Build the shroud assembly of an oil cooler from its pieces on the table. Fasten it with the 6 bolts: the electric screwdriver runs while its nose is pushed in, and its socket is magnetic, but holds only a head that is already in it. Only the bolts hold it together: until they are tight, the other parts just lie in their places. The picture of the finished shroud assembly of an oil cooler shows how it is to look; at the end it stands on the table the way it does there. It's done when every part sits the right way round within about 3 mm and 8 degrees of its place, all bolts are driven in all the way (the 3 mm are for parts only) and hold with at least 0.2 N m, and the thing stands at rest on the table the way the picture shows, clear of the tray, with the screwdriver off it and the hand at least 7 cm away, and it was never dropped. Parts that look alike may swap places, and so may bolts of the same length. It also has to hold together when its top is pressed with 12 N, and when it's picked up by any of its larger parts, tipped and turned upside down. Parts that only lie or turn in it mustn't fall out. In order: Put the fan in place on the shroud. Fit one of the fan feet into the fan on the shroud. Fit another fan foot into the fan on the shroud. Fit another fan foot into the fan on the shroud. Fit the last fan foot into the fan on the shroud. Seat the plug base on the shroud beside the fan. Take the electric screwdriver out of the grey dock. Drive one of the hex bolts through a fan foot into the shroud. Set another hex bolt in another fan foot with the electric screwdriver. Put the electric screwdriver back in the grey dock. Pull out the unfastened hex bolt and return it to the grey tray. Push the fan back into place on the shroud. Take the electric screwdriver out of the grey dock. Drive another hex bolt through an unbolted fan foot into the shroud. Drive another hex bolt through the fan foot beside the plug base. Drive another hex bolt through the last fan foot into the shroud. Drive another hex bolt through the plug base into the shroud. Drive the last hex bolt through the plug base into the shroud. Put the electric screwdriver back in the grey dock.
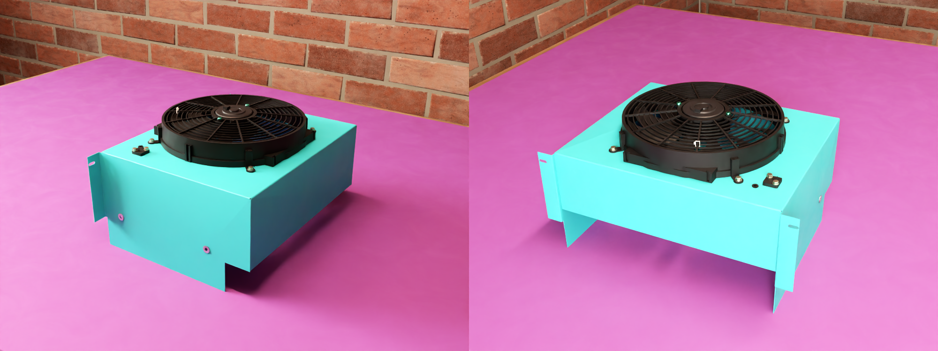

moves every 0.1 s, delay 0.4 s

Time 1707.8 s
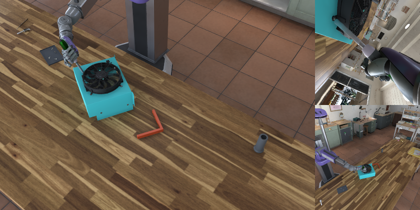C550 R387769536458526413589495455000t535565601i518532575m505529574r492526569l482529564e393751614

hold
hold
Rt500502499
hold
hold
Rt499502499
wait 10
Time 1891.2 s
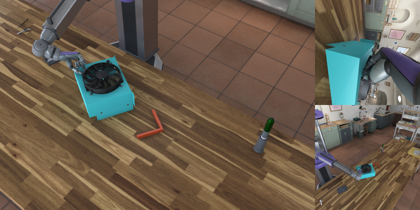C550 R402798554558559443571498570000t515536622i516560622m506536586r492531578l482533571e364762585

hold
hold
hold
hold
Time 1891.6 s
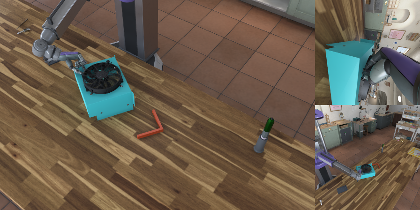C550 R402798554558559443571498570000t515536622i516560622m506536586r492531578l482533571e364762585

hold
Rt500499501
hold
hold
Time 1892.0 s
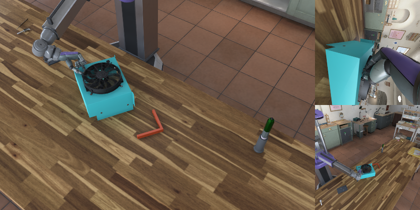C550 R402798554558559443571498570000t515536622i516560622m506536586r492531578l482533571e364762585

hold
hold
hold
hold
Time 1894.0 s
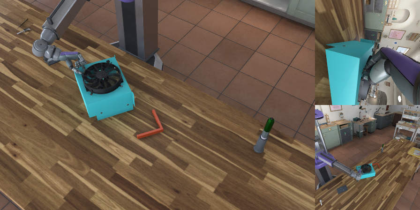C550 R402798554558559443571498570000t515536621i516560622m506536586r492531578l482533571e364762585

Rt501499500
hold
hold
hold
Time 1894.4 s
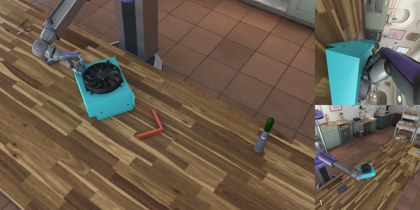C550 R402798554558559443571498570000t515536622i516560622m506536586r492531578l482533571e364762585

hold
Rt500499501
hold
hold
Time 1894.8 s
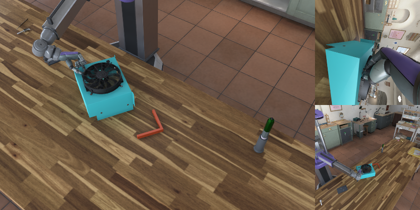C550 R402798554558559443571498570000t515536622i516560622m506536586r492531578l482533571e364762585

hold
hold
hold
Rt501500500
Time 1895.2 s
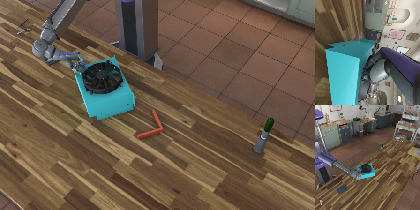C550 R402798554558559443571498570000t515535622i516560622m506536586r492531578l482533571e364762585

hold
Rt501500499
Rt501502499i500499500
Rt501507498i501494499m501499499r500499499l501499499
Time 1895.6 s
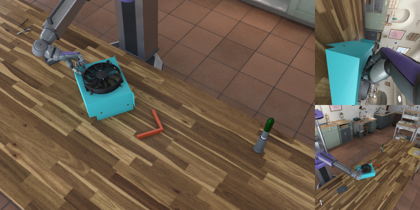C550 R402798554558559443571498570000t515535622i516560622m506536586r492531578l482533571e364762585

Rt501511496i501490497m501498496r500499496l501499496
Rt500500501i500501500m500500501r500500501l500500501
R501499501t500498501l500501502
R503499500t500497501i500504501
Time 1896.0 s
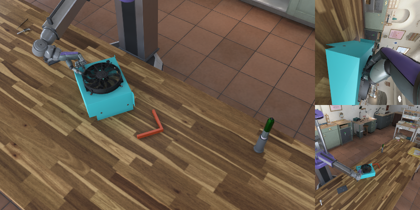C550 R402798554558559443571498570000t515537621i516558621m506536586r492531577l482532570e364762585

R503499500t500503499i500498500m500500499r500500499l500500499
R502499500t501509497i501492498m500499496r500499496l501499497
Rt502512495i502489497m500498496l501499496
R499498502m500498496r500499496l501499496
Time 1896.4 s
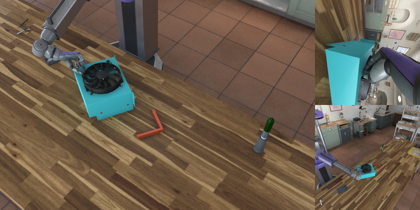C550 R403798554558559443571498570000t515537622i516559622m506536587r492531578l482533571e365762585

Rt502513495i502490497m501498496r500499496l501499496
Rt501513496m501498496r500499496l501499496
R500499502i501491497m500499496r500499496l501500496
Rm500499496r500499496l501500496
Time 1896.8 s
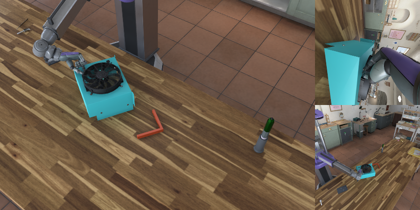C550 R403798553558559443571498570000t515538621i517556621m506534583r492530574l483531567e365762584

Rt502510497i500495499m500499496r500499496l501500496
Rt502507498i500499500m500499496r500499496l500500497
R501500500t501506498i499500500r500500498l500501500
R501501500t501505498i499501500m500500499r499501500l500500503
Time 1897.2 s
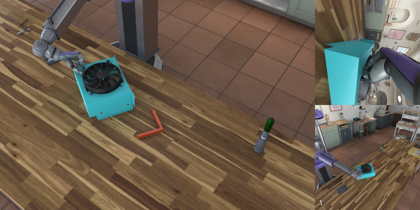C550 R403798554558559443571498570000t514538622i518554621m506533579r492529570l484531561e365762585

R501501500t501504499m500501503r499501503l500500505
Rt502503499m500501504r500501504l500500505
Rm500502505r500501504l500501505
Rt502502499i500501500m500501505r500501503l500501504
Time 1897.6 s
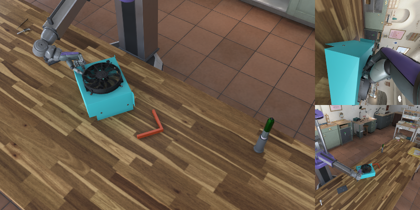C550 R403798553558559443571498570000t514538622i517556621m506533575r492529567l484531560e365762584

Rm500501504r500501502l500501504
Rm500501503r500500502
Rt502503499i500499500m500501503
Rt502508498i501495499m500500501r500500499
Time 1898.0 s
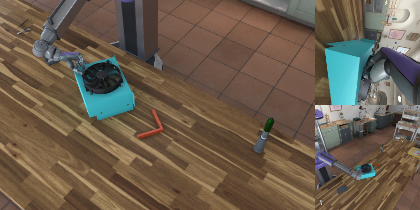C550 R403798553558558443571498570000t514538622i517557621m506534580r492530573l483531565e365762584

Rt503512496i502491498m500499496r500499496l500499497
Rt503509497i501494498l501499496
Rt502502499i500502500m500499496r500499496
Rt501501500m500499499r500500498l501500500
Rm500500502r500501501l500501503
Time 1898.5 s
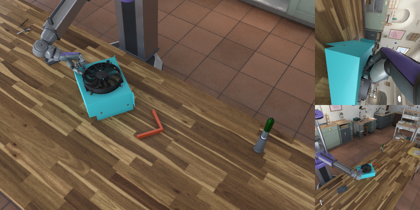C550 R403798553558558443571498570000t514538622i517556621m506535583r492530575l483532567e365763584

R501500501m500501504r500501503l499501504
Ri499501500m500501504r499501503l499501504
Rm500501504r499500503l500501503
Rm500501503r500500502
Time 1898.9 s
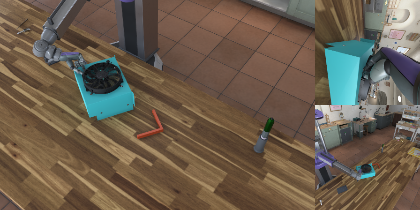C550 R403798553558558443571498570000t514538622i517556621m506534579r492529571l483531564e365763584

Rl500500502
Rt502505499i500499500l500500501
Rt503508497i501496499m500499498r500500497l500500498
Rm500498496r500499496l501499497
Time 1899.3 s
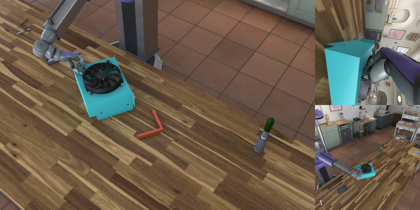C550 R403798553558558443571498570000t514537622i517557621m506535583r491531576l482532568e365763584

Rt503506498i500498499m500498496r500499496l501499496
Rt503505499i500499500m500499497r500500497
Rt503504499i499500500m500500499l501500500
Rt503507497i500497499
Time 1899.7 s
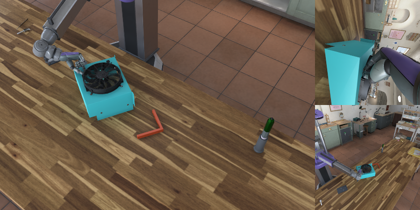C550 R403798553558558443571498570000t514538622i517556621m506535583r492530574l482532567e365762584

Rt503507498m500499498r500500498l500500499
Rt503506499i500499500m500499497
Ri500498500m500500498
Rt503508497i500497499m500500498r500500498
Rt503506498i500498500l501500500
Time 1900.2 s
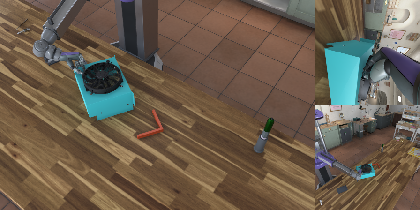C550 R403798553558558443571498570000t514538622i517556621m506534581r492530572l483531565e365762584

Rt503505498i500499500
Rt503504499m500500501r500500501l501500501
Rt502503499i500501500m500500502l500501503
Rm500500503r500500502
Rm500501503r499500502l500501503
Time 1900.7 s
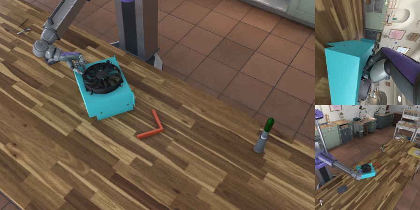C550 R403798553558558443571498570000t514538622i517556621m506534578r492530570l483531563e365762584

Rt502506498i500498499m500501503r499500502
Rt503511496i501493498m501500500r500500499l501500500
Rt504514495i502490497m500499496r500499496l501499496
hold
Rt504515495m500499496r500499496l501500496
Ri501491497m500499496r500499496l501500496
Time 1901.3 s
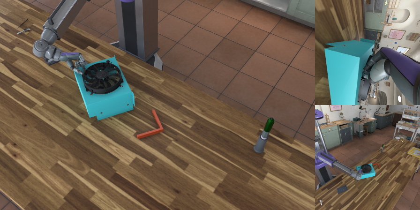C550 R403798553558558443571498570000t514538622i517556621m506535581r491530574l483532566e365763584

R500500501m501499496r500499496
R499499501m500499496r500500496l500500497
R499497501m500499496r500500496l500500498
R499496501m500499496
R500496501r500500497
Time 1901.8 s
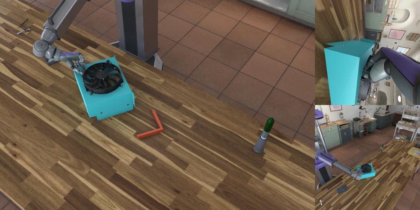C550 R403798553558558443571498570000t514539622i517555621m506534576r492529568l483531560e365763584

R500496502m500500498
R499496502l501500500
R499498501t503511496i502490497
hold
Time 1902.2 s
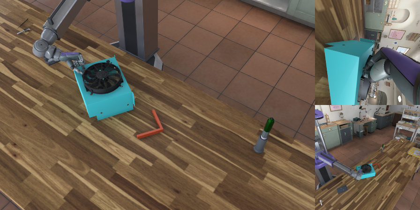C550 R403797553558559443571498570000t514540622i517555621m507532571r492528565l483531557e365762584

Ri502490496
Rt502510497i501489496
hold
hold
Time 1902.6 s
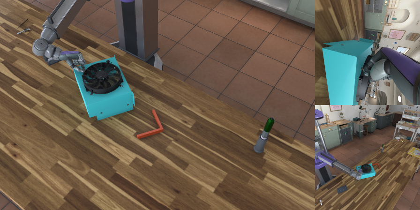C550 R403796553558559443571498570000t514546620i518553620m507533571r492528564l483531557e365761584

Rt503510496i502489496
Rt503511496
Ri502489496
hold
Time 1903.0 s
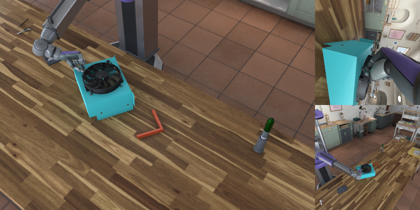C550 R403796553558559443571498570000t513546621i517552620m506533571r492529564l483531557e365761584

hold
hold
hold
hold
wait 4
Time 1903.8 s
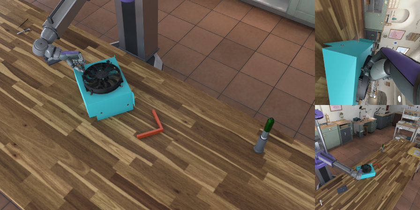C550 R403796553558559443571498570000t514545621i518552620m506534571r492529564l483531557e365761584

hold
hold
hold
hold
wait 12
